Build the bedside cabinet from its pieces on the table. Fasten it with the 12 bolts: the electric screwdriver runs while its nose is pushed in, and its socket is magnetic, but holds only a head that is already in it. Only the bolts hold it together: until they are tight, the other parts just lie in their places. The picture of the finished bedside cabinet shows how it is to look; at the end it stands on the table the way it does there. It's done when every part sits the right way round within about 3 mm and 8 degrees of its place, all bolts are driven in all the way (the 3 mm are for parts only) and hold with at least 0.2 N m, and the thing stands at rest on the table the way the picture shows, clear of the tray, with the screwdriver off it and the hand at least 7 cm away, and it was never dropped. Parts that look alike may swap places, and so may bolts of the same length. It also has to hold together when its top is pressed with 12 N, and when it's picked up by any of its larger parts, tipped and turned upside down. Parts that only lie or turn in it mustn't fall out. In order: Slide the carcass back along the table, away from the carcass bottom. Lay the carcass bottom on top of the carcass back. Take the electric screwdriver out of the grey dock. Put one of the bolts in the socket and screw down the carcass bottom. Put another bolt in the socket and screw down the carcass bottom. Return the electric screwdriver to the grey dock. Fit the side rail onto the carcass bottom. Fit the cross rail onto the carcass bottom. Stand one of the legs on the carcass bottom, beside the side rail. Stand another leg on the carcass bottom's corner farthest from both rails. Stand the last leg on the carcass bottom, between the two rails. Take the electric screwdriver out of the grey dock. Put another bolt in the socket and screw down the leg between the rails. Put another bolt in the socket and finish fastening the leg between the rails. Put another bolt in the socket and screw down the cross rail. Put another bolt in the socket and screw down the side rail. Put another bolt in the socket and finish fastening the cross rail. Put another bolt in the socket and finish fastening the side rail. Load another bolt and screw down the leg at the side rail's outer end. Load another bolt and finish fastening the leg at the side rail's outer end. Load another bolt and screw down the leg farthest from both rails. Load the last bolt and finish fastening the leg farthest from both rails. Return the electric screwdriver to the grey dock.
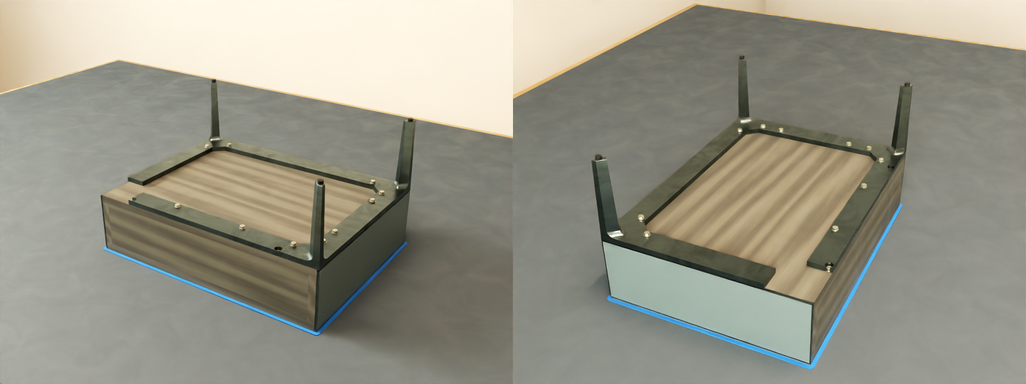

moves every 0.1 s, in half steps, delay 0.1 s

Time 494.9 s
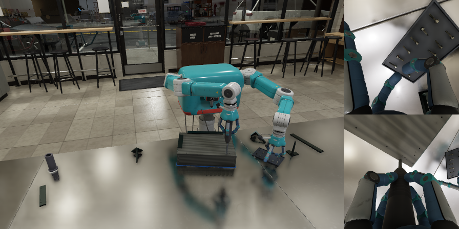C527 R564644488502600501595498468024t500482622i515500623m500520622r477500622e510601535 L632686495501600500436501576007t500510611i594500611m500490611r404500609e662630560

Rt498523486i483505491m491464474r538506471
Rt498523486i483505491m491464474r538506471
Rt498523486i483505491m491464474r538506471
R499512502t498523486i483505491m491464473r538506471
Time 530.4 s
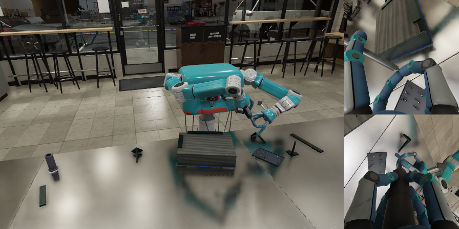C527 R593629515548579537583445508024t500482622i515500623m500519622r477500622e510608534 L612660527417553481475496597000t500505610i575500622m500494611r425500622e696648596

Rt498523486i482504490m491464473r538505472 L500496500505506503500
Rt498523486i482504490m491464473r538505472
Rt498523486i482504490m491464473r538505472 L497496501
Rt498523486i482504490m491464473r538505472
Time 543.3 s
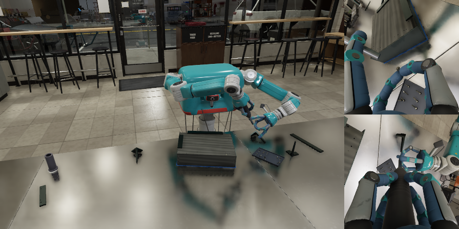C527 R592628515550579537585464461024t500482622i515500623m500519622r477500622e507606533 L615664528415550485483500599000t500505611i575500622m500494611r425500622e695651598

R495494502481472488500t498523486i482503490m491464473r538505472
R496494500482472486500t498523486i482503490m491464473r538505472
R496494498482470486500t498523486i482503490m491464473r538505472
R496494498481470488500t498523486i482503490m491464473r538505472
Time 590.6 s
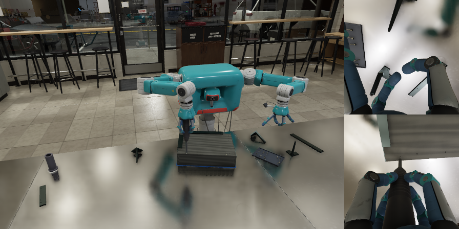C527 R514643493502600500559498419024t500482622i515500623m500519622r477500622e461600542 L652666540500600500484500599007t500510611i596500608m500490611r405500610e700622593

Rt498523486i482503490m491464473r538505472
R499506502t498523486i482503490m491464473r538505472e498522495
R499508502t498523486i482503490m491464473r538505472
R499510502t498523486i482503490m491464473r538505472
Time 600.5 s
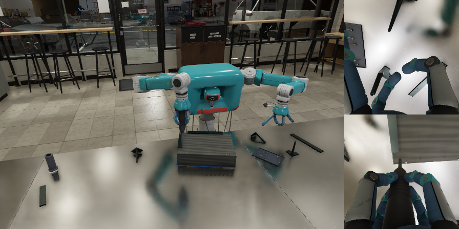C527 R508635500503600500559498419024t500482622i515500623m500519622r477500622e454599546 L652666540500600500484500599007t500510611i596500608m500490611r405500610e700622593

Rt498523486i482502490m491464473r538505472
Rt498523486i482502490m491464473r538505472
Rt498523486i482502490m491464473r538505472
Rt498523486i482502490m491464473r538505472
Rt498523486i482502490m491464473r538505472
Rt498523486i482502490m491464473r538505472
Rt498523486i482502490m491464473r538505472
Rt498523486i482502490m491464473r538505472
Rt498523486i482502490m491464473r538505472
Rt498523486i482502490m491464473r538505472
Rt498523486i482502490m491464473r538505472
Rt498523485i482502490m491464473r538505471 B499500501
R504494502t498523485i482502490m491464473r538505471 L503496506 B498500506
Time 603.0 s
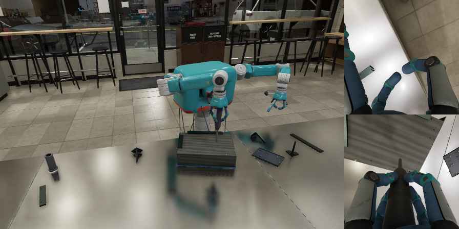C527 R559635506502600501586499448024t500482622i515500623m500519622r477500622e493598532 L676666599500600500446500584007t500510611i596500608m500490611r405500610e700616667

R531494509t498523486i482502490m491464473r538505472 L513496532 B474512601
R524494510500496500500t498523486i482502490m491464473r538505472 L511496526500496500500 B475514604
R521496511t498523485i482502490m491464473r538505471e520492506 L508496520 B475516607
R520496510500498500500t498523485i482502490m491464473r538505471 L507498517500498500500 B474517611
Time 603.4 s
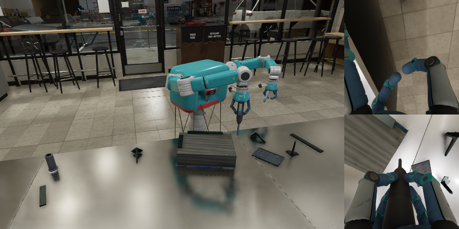C527 R593635524502600502597499476024t500482622i514500623m500519622r477500622e526598532 L677666648500600500424500565007t500510611i596500608m500490611r405500610e675611726

R515492515498496499500t498523486i482502490m491464473r538505472 L505496521500498500500 B475519611
R511496510t498523486i482502490m491464473r538505472 L504498513500498500500 B475522609
R508496506t498523486i482502490m491464473r538505472 L507496508 B474523612
R506494510t498523486i482502490m491464473r538505472 L503496511e492486507 B474525612
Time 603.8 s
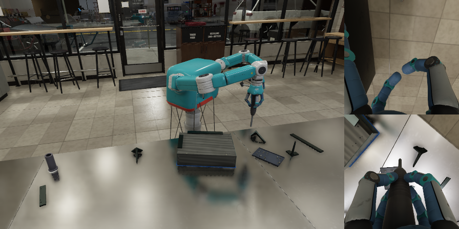C527 R618635549501600502600499502024t500482622i514500623m500519622r477500622e550598539 L666666690500600500410500543007t500510611i596500608m500490611r405500610e642609764

R503492511t498523486i482502490m491464473r538505471 L502496510 B474527609
R500496504t498523486i482502490m491464473r538505471 L504496505 B474530607
R497494505500502500500t498523486i482502490m491464473r538505471 L504496505 B474531607
Rt498523486i482502490m491464473r538505472 L503498504 B475534604
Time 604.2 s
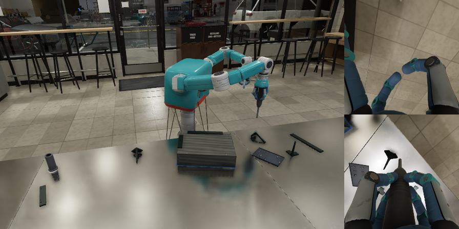C527 R633635577501600502596499526024t500482622i514500623m500519622r477500622e570598550 L646666726500600500402500519007t500510611i596500608m500490611r405500610e604607790

R495494502500502500500t498523486i483502490m491464473r538505471 L504498500500502500500 B475536600
R495498497t498523486i483502490m491464473r538505471 L508498497500504500500 B476538597
R492496498500502500500t498523486i483502490m491464473r538505471 L507496499 B478541593
R492494494500504500500t498523486i483502490m491464473r538505471 L509496496500504500500 B479543588
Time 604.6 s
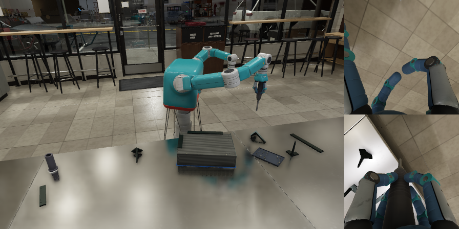C527 R639635602500600502589499545024t500483622i514500622m500519622r477500622e584598561 L623666751500600500400500500007t500510611i596500608m500490611r405500610e570608804

R491496491500504500500t498523486i483502490m491464473r538505471 L511498492 B479544584
R489496490500504500500t498523486i483502490m491464473r538505471 L510496494500504500500 B481546579
R489494487500504500500t498523486i483502490m491464473r538505471 L511496492500504500500 B483548572
R492496485500506500500t498523486i483503490m491464473r538505471 L516498490500504500500 B484550568
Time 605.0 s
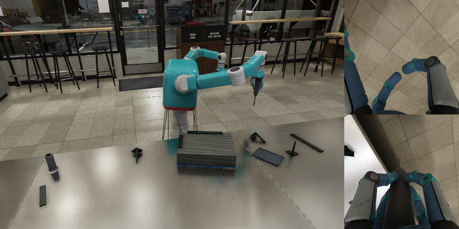C527 R640634620500600502583499556024t500483622i514500622m500519622r477500622e593598569 L605665765500600500401500487007t500510611i596500608m500490611r405500610e546610809

R490496484500506500500t498523486i483503490m491464473r538505471 L514498490500504500500 B486551563
R487494482500504500500t498523486i483503490m491464473r538505471 L513496489500506500500 B488553555
R489496478500506500500t498523486i483503490m491464473r538505471 L518496487500506500500 B489554545
R489496469500508500500t498523486i483503490m491464473r538505471e486494470 L525498482500508500500 B491555537
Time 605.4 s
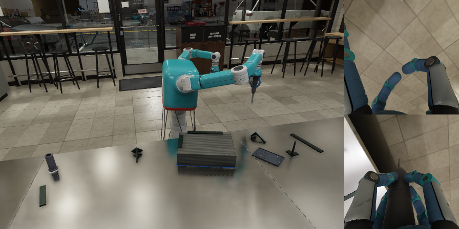C527 R640635628500600502579499561024t500483622i514500622m500519622r477500622e597598571 L596666771500600500402500481007t500510611i596500608m500490611r405500610e535613809

R484492469500506500500t498523486i483503490m491464473r538505471 L522496480501508498500
R484492469500508500500t498523486i483503490m491464473r538505471 L526498480501508498500 B493558508
R484496440500514500500t498523486i483503490m491464473r538505471 L553498462500514500500 B487560477
R474496412503518499500t498523486i483503490m491464473r538505471 L559492438502518501500 B475559483
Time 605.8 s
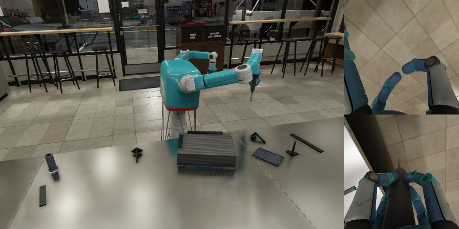C527 R638635624500600502582499557023t500483622i514500622m500519622r477500622e591598562 L600667769500600499401500485007t500510611i596500608m500490611r405500610e543618806

R470488462501508498500t498523486i483503490m491464473r538505471 L511490470501508498500 B466554499
R490488506t498523486i483503490m491464473r538505471 L487498502 B459552493
R499496493t498523486i483503490m491464473r538505471 L498500490 B452551483
R489498465500504500500t498523486i483503490m491464473r538505471 L512496468500504500500 B445550475
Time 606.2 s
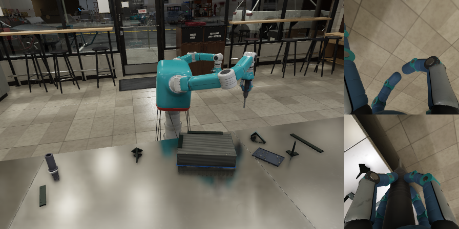C527 R614634605500600502590499544023t500483622i514500622m500519622r477500622e561598550 L598666753500600500400500500007t500510611i596500608m500490611r405500610e545619800

R480494460500506500500t498523486i483503490m491464473r538505471 L512494464500506500500 B439547470
R478492468500506500500t498523486i483503490m491464473r538505471 L508494468500504500500 B433544466
R483494468t498523486i483503490m491464473r538505471 L505498469500504500500 B428540462
R483494468500504500500t498523486i483503490m491464473r538505471 L501496467501504498500 B426537460
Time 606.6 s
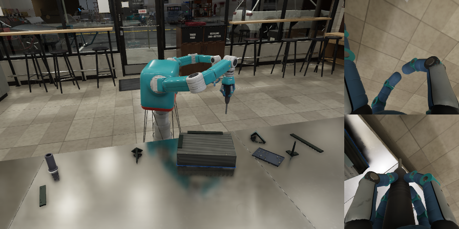C527 R572635581500600502597499525023t500483622i514500622m500519622r477500622e507598539 L587666730500600500402500520007t500510611i596500608m500490611r405500610e545622787

R484494474t498523486i483503490m491464473r538505471 L500496470 B424533458
R487494477498502499500t498523486i483503490m491464473r538505471e479494489 L498498474500502500500 B424529457
R489494478t498523486i483503491m491464473r538505471 L496498478 B426525457
R492494485t498523486i483503491m491464473r538505471 L495496484 B428522459
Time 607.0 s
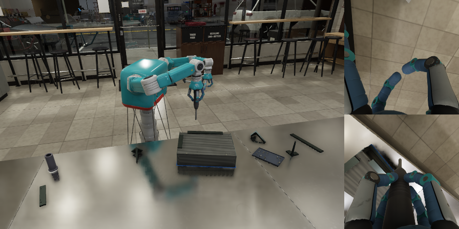C527 R518635566501600502600499504023t500483622i514500622m500519622r477500622e446597541 L565666708500600500409500541007t500510611i596500608m500490611r405500610e539623774

R498496490t498523486i483503491m491464473r538505471 L494498490 B432518461
R501494494t498522486i483503490m491464473r538505471 L491498495 B437515465
R507494495500498500500t498522486i483503490m491464473r538505471 L493498501500498500500 B443511471
R513496498500496500500t498522486i483503490m491464473r538505471 L496498507500496500500 B450509476
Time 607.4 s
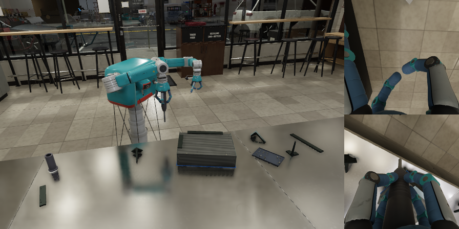C527 R473634565502600501599499487023t500483622i514500622m500519622r477500622e399598554 L542666697500600500417500556007t500510611i596500608m500490611r405500610e530623767

R517496502500494500500t498522486i483503491m491464473r538505471 L497498514500494500500 B458506482
R522496505500494500500t498522486i483503491m491464473r538505471 L497498519500494500500 B466504490
R526496507500494500500t498522486i483503491m491464473r538505471 L498498521499494502500 B475503496
R525494508500494500500t498522486i483503490m491464473r538505471 L498498521499494502500 B484502503
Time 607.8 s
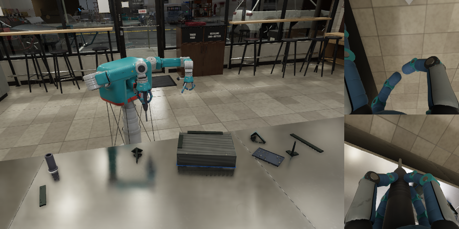C527 R452635569502600502598498481023t500483622i514500623m500519622r477500622e381598562 L529666696501600500420500560007t500510611i596500608m500490611r405500610e525622768

R523494508499494502500t498522486i483503490m491464473r538505471 L501498521500496500500 B493501505
Rt498522486i483503490m491464473r538505471 L498496512500498500500 B503501500
R493496496500502500500t498522486i483503491m491464473r538505471 L499498493500500500500 B513501486
R467496485501508498500t498522486i483503491m491464473r538505471 L499498468500506500500 B522501468
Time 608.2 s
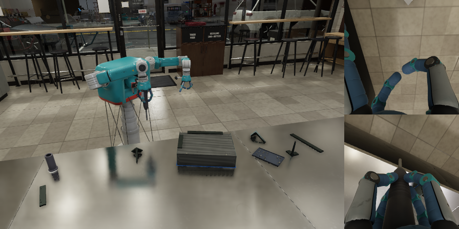C527 R455634571501600501599499485023t500483622i514500622m500519622r477500622e385598564 L527666702500600500418500557007t500510611i596500608m500490611r405500610e523622772

R444498478500512500500t498522486i483503490m491464473r538505471 L497498444500512500500 B530500448
R428496474500514500500t498522486i483503490m491464473r538505471 L493498431500516500500 B538498432
R431496477500514500500t498522486i483503490m491464472r538505471 L489496434500514500500 B546495425
R446496483500512500500t498522486i483503491m491464473r538505471e444492504 L488496449500510500500 B553492421
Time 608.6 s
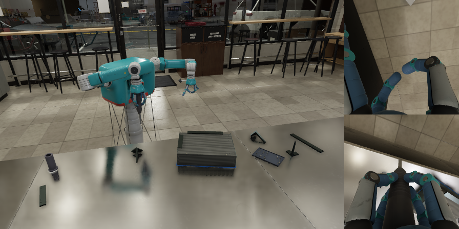C527 R438634554502600501594498465023t500483622i514500622m500519622r477500622e364598558 L536666667500600500432500573007t500510611i596500608m500490611r405500610e546624730

R464496490t498522486i483503491m491464473r538505471 L488498467500508500500 B557490422
R482494495t498522487i483503491m491464473r538505471 L489496487 B561487429
R503496495502498501500t498522487i483503491m491464473r538505471 L495498506500498500500 B563485440
R520496492500496500500t498522486i483503490m491464472r538505471 L505498516500494500500 B563483446
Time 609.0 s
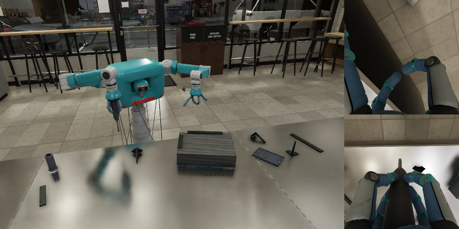C527 R410634533502600500578498438023t500483622i514500623m500519622r477500622e344597558 L538665610500600500458500591007t500510611i596500608m500490611r405500610e568624669

R520496492500494500500t498522486i483503490m491464472r538505471 L506498519500494500500 B560482447
R510494494t498522487i483503491m491464473r538505471 L498496512498496499500 B556480451
R505494494500496500500t498522487i483503491m491464473r538505471 L497496510498496499500 B552478458
R514494491499494502500t498522487i484503491m491464473r538505471 L504496513500494500500 B546476465
